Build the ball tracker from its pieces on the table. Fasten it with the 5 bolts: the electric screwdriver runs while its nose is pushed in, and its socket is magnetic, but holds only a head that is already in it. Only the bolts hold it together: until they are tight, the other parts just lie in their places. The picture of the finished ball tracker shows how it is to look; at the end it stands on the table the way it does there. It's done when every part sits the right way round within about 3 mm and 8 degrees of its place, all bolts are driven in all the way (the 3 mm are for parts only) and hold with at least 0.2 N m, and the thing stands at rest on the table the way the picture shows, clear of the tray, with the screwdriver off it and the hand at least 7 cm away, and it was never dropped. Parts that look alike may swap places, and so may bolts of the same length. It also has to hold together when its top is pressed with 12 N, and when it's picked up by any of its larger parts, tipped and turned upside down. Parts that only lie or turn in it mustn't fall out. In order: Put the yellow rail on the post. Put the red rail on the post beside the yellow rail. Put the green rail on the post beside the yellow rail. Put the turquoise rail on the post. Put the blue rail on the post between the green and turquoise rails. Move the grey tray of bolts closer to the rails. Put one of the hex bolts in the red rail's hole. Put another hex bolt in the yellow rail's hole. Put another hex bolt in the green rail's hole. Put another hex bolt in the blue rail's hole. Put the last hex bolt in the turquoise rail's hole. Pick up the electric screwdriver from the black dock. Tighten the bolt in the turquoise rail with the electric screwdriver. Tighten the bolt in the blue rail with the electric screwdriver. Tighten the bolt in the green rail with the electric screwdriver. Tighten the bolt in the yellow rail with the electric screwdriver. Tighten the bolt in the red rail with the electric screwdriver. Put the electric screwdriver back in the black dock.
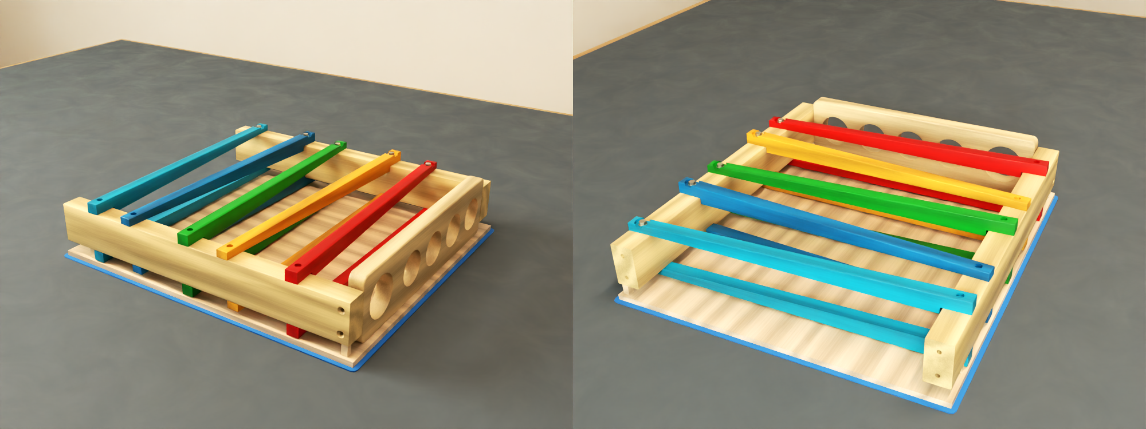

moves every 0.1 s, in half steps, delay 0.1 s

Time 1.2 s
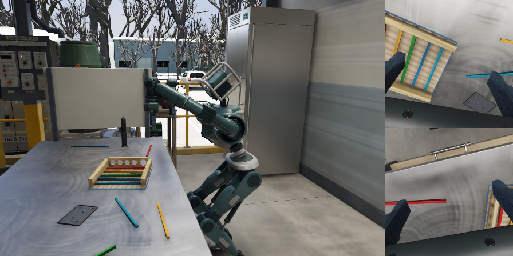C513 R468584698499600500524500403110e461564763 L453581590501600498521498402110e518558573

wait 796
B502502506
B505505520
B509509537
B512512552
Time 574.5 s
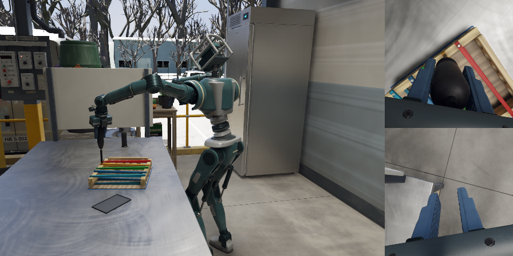C513 R452589849478593529576498565024e539527826 L373605630484597520575499567036e451526606

hold
L500514500
hold
hold
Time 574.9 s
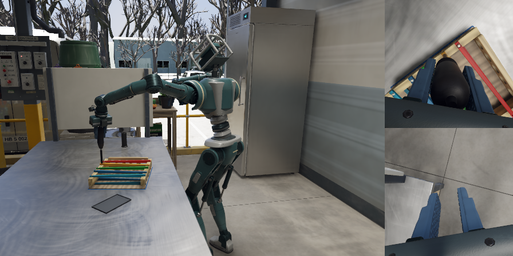C513 R452589849478593529576498565024e539527826 L373605630484597520574499567036e451526606

hold
hold
hold
hold
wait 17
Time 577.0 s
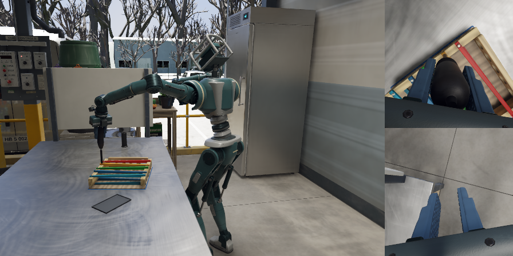C513 R452589849478593529576498565024e539527826 L373605630484597520575499567036e451526606

hold
hold
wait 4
L500512500
L501508502
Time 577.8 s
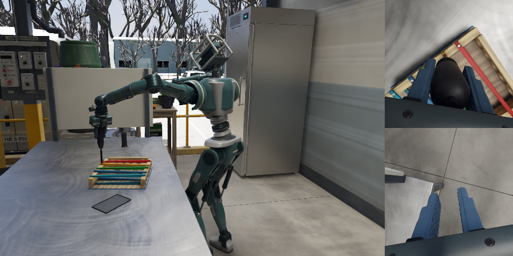C513 R452589849478593529576498565024e539527826 L373605630484597520575499567036e451526606

L501498502
L501488502
L502478508
L503468516
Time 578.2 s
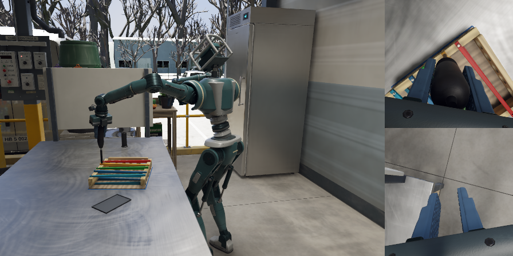C513 R452589849478593529576498565024e539527826 L373604630484597520575499566036e452525606

L506466530e502494499
L506480539
L503496539
L504504531
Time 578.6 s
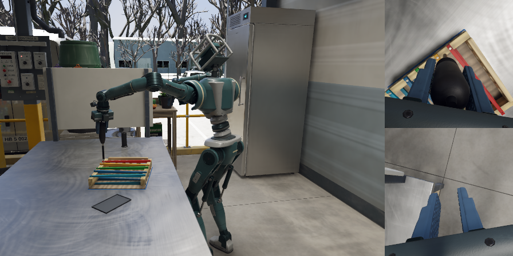C513 R452589849478593529576498565024e539526826 L374599637484597520575498566036e452524606

L505508520
L503508507
L500504500
L500500500
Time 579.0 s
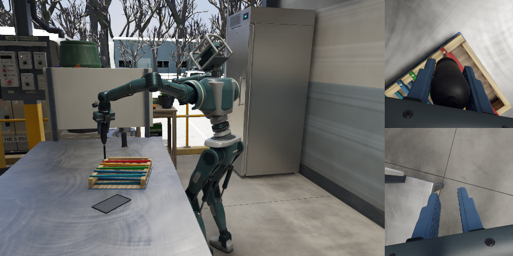C513 R452589849478593529576498565024e539527826 L375601640484597520575499566036e451524607

hold
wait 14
L498498501
L495500503
L493502503
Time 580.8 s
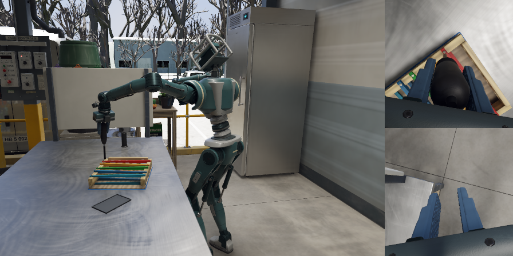C513 R452589849478593529576498565024e539527826 L374601640484597520575499566036e451524607

L491502504
hold
L498500501
L500502500
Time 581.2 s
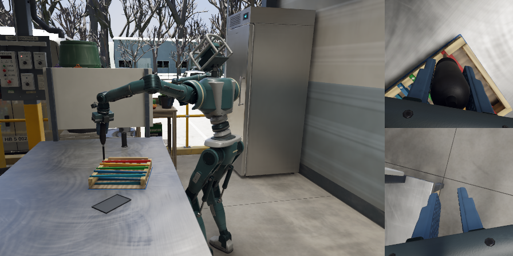C513 R452589849478593529576498565024e539527826 L373602641484597520575498566036e450526607

L500502500
L500502500
hold
L500502500
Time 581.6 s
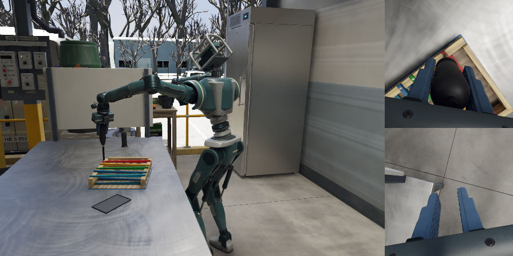C513 R452589849478593529576498565024e539527826 L373603641484597520575499566036e450527607

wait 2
L500498500
L502500499
L500502500
hold
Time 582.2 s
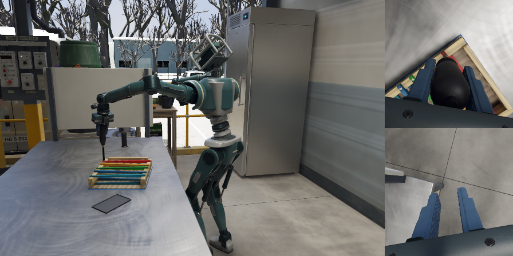C513 R452589849478593529576498565024e539527826 L373603641484597520575498566036e449527607

L500502500
hold
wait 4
L500506500
L500508500
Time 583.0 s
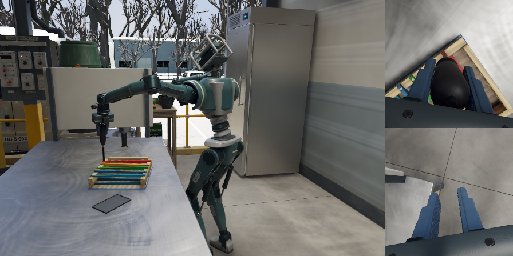C513 R452589849478593529576498565024e539527826 L373603641484597520575499566036e449527607

L500510500
L500510500
L500510500
L500510500
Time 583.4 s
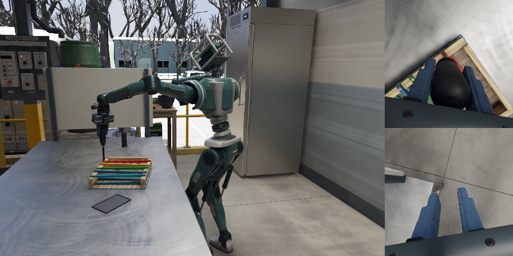C513 R452589849478593529576498565024e539527826 L373604641484597520575499566036e449528607

L500512500
hold
L500512500
hold
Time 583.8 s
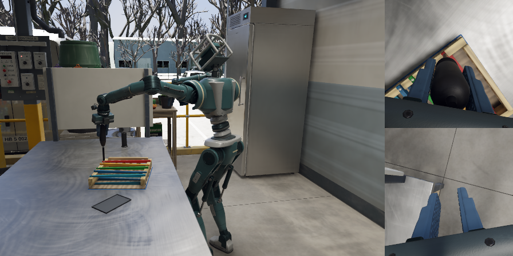C513 R452589849478593529576498565024e539527826 L373604641484597520575499566036e449528607

L499512498
hold
L500512500
hold
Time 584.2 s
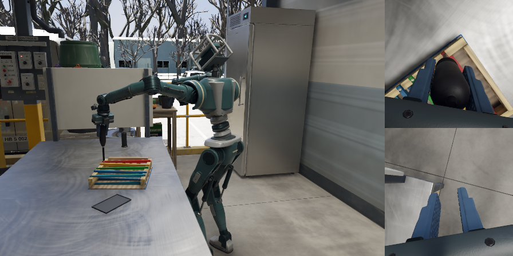C513 R452589849478593529576498565024e539527826 L373604641484597520575499566036e449528607

L500514500
hold
hold
hold
